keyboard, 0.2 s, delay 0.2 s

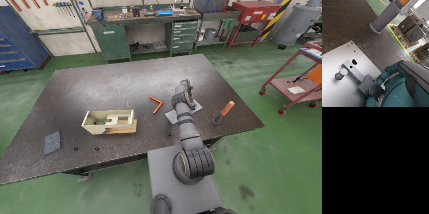R 244 729 525, 0 100 0, 51 0 -86, 9, tips 14 24 90, 16 55 91, 5 37 54. Base. Camera 1493, 0 80 59, 100 0 0

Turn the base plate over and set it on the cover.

> r5 x9
